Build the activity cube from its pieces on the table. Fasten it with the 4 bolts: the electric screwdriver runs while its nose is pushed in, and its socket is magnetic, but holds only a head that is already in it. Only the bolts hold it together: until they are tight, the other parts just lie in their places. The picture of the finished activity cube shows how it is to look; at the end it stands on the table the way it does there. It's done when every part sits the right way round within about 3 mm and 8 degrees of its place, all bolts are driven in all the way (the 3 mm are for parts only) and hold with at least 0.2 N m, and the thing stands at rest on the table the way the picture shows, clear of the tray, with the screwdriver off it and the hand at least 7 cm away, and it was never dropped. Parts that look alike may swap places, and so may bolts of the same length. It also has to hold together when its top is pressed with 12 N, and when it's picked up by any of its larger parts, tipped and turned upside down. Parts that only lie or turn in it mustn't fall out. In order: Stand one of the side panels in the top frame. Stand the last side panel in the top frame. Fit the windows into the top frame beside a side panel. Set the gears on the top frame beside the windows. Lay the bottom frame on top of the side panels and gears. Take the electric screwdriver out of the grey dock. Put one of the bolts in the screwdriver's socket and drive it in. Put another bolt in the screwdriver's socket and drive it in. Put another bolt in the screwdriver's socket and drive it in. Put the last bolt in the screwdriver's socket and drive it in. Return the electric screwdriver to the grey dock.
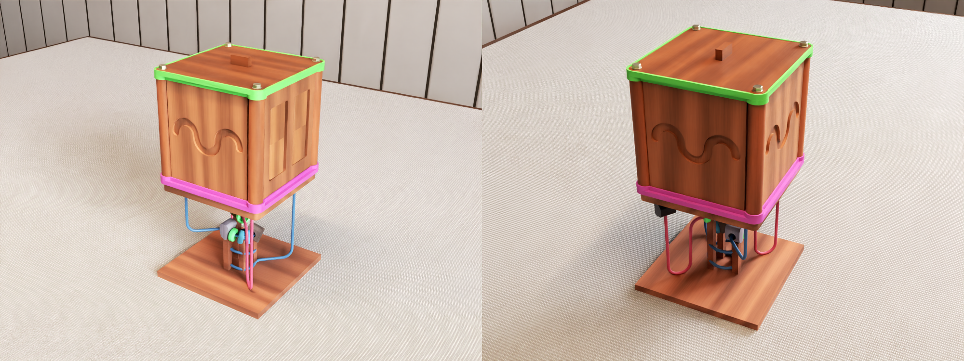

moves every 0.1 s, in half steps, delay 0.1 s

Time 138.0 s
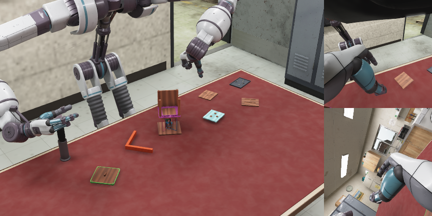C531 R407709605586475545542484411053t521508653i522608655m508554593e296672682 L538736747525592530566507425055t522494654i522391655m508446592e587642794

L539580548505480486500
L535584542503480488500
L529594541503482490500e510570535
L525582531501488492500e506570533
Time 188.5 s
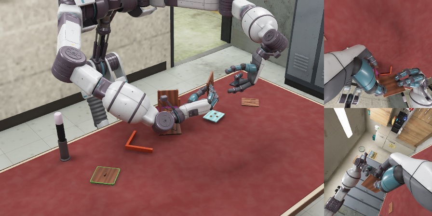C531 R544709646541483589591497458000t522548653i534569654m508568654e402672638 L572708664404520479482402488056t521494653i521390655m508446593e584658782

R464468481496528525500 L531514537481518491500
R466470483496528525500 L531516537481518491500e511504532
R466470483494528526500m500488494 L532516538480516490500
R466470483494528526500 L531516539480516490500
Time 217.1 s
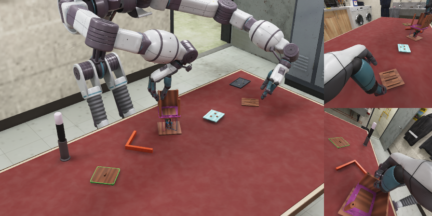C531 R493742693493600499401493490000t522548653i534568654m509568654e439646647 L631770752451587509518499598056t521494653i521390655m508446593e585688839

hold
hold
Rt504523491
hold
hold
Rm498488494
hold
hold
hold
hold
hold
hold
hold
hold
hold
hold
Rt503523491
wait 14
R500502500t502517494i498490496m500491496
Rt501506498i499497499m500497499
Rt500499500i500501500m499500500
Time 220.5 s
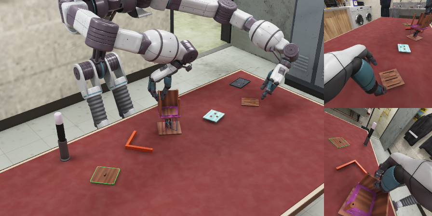C531 R493742693493600499401493490000t522548653i534568654m509568654e439646647 L631770752451587509518499598056t521494653i521390655m508446593e585688839

Rm499501500
Ri500501500m500501500
Rt500500499i500501500m500501500
Rt500498500i500502500m500502500
Ri500502500
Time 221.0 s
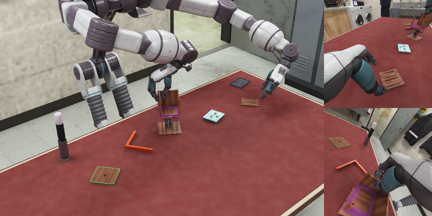C531 R493742693493600499401493490006t522545653i534571654m508571655e439646647 L631770752451587509518499598056t521494653i521390655m508446593e585688839

hold
Rt500499500
Rm501500500
Rm501501500
Rt500498500i500501500m501502500
Rt500495500i500505500m500505500
Rt500492500i500508500m500508500
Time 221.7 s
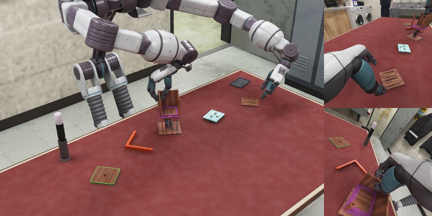C531 R493742693493600499401493490009t522543653i534572654m509572655e439646647 L631770752451587509518499598056t521494653i521390655m508446593e585688839

Rt500493500i500508500m500508500
Rt500495500
Rm500502500
hold
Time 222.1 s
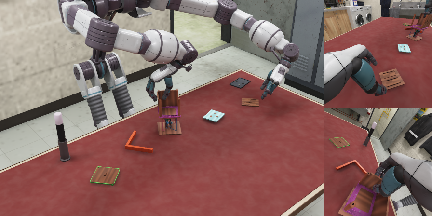C531 R493742693493600499401493490025t521536653i534581654m509581655e439646647 L631770752451587509518499598056t521494653i521390655m508446593e585688839

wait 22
Rt500503500i500498500m500498500
Rt500506500i500495500m500495500
Rm500495500
Rt500505500i499495500m500495500
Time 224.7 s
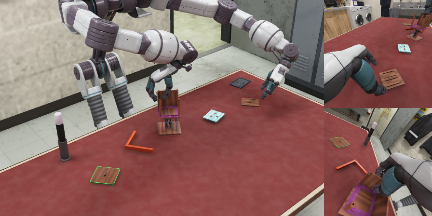C531 R493742693493600499401493490022t521537653i534580655m509579655e439646647 L631770752451587509518499598056t521494653i521390655m508446593e585688839

Rt500504500i499495500m500495500
Rt500504500i500495500m500495500
Rt500504500i500495500m500495500
Rt500504500i500495500m500495500
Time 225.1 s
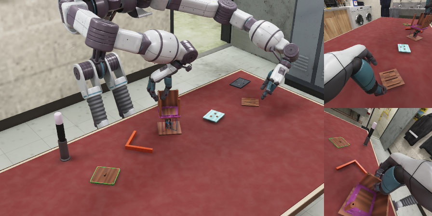C531 R493742693493600499401493490010t522543653i533573655m509573655e439646647 L631770752451587509518499598056t521494653i521390655m508446593e585688839

Rt500504500i500495500m500495500
Rt500502500i500495500m500494500
Rt500506498i500497499m500497498
Rt501516494i498494497m499494496
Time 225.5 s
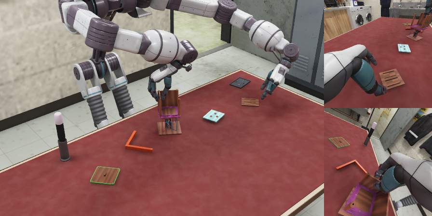C531 R493742693493600499401493490003t522545654i534569655m509568655e439646647 L631770752451587509518499598056t521494653i521390655m508446593e585688839

Rt503525490i498491495m499491494
Rt503526490i497489495m499489494
Ri498488495m499488494
hold
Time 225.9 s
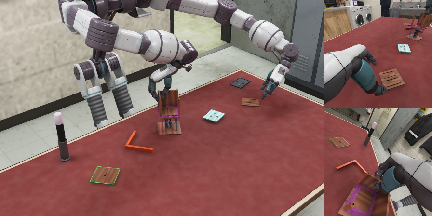C531 R493742693493600499401493490000t522548653i533568654m509568654e439646647 L631770752451587509518499598056t521494653i521390655m508446593e585688839

hold
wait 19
Rt503521492i497490496m499490495
Rt501509497i499496498m499496498
Rt500499500i501500500m500501500
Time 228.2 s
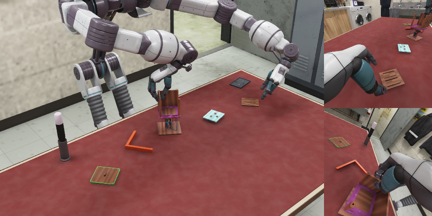C531 R493742693493600499401493490000t522548653i534568654m509568654e439646647 L631770752451587509518499598056t521494653i521390655m508446593e585688839

Ri501500500
Rt500499500i500501500
Rm500501500
Rt500499500i499502500
Rm500502500
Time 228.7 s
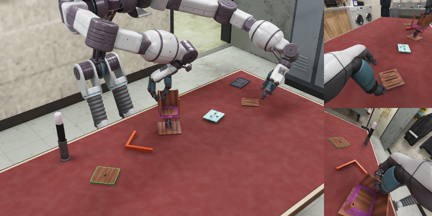C531 R493742693493600499401493490005t522545653i534570654m509570655e439646647 L631770752451587509518499598056t521494653i521390655m508446593e585688839

Ri500501500
hold
Rm500501500
hold
Rt500499500i500501500m500501500
Rt500495500i499505500m500504500
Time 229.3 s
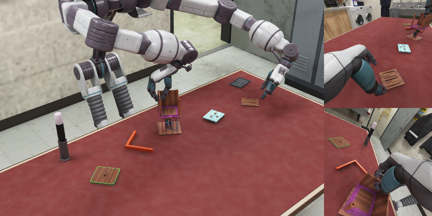C531 R493742693493600499401493490007t522545653i534572654m509572655e439646647 L631770752451587509518499598056t521494653i521390655m508446593e585688839

Rt500492500i499508500m500508500
Rt500491500i500508500m500508500
Rt500494500
hold
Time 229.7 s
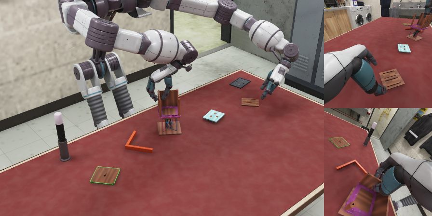C531 R493742693493600499401493490021t522538653i533579654m509579654e439646647 L631770752451587509518499598056t521494653i521390655m508446593e585688839

hold
hold
hold
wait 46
R500496500 L496500501
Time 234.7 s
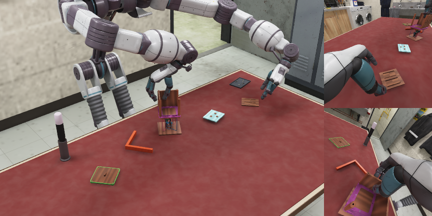C531 R493742693493600499401493490026t521535653i534581654m509581655e439646647 L631770752451587509518499598056t521494653i521390655m508446593e585688839

R500492500e501488502 L490502503
R500484500e502474503 L479504505
R500472500e503458508 L470508507
R500448503e500438510 L461514508
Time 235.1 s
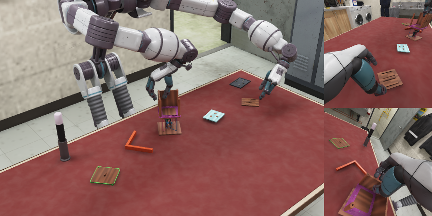C531 R493740693494600499401493490026t521535653i534581654m509581655e439643648 L628771753451587510518499598056t521494653i521390655m508446593e585687841

R500430503 L454520508
R498444501 L454536511
R499462498 L463538507498500501500
R500484497e500484503 L476538505
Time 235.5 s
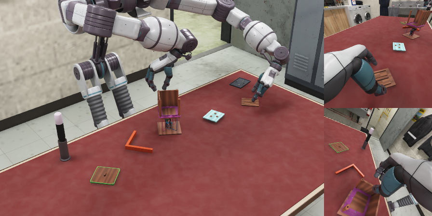C531 R493727694494600499401494490026t521535653i534581654m509581655e437632649 L618777755451587510518499598056t521494653i521390655m508446593e583688849

R502496499 L487534502
L496526501
L499512498
hold
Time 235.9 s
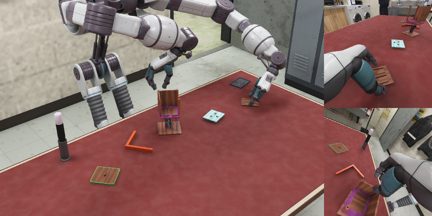C531 R493727693494600499401494490026t521535653i534581654m509581655e438630649 L616782755451586509518500598056t521494653i521390655m508446593e583690850

L500502500
hold
hold
hold
hold
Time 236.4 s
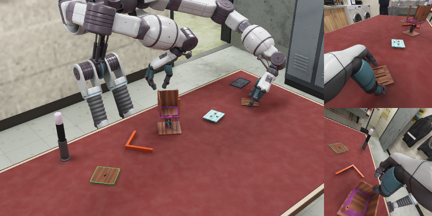C531 R493727694493600499401493490026t521535653i534581654m509581655e438631649 L616783755451586509518500598056t521494653i521390655m508446593e583691849

L498502501
L500504500
L500504500
L500504500
L500504500
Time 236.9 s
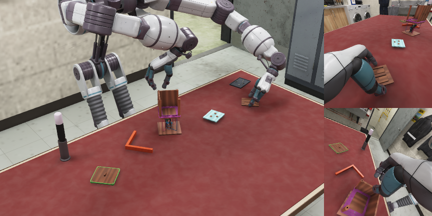C531 R493727694493600499401493490026t521535653i534581654m509581655e438631649 L616784755451586509518500598056t521494653i521390655m508446593e583691849

Lt500497500i500503500
L500502500t500494500i500506500
Lt500490500i500509500
Lt500489500i500511500
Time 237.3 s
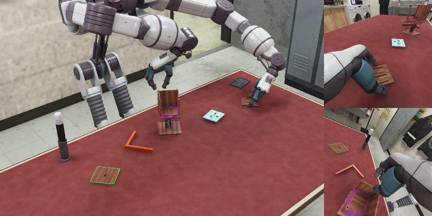C531 R493727694493600499401493490026t521535653i534581654m509581655e438631649 L616784755451586509518500598052t521492653i521393655m508446593e583691849

Lt500489500i500512500
Lt500501500i500501500
Lt500495500i501506500m500500498
Lt500494499i501507499m500500496
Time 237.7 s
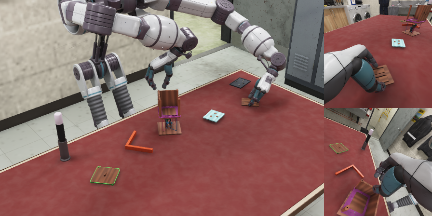C531 R493727694494600499401493490026t521535653i534581654m509581655e438631649 L616784755451586509518500598040t522484653i521401655m508446593e583691849

Lt500492499i501509499
Lt499491499i500509499m500500496
Lt499492499i500509499m500500496
Lt499491499m500500496
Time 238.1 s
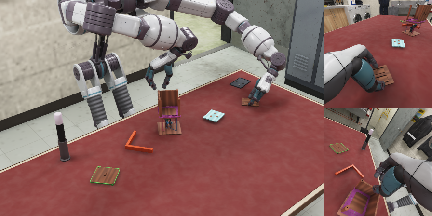C531 R493727694494600499401493490026t521535653i534581654m509581655e438631649 L616784755451586509518500598033t523479653i522405654m508446588e583691849

Lt500490499i501511499m500500496
Lt500489499i501512499m500500496
Lm500500496
Lm500500496
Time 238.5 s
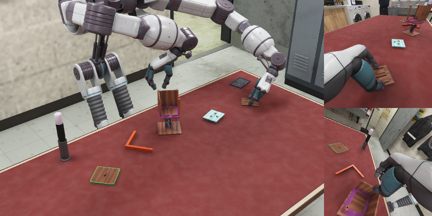C531 R493727694494600499401493490026t521535653i534581654m509581655e438631649 L616784755451586509518500598033t522479653i522406655m508445583e583691849

L500504503m500499497
hold
Lm500499499
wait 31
Rt500499500i500501500m500501500
R502494499 L500502500
R503488498 L500500500
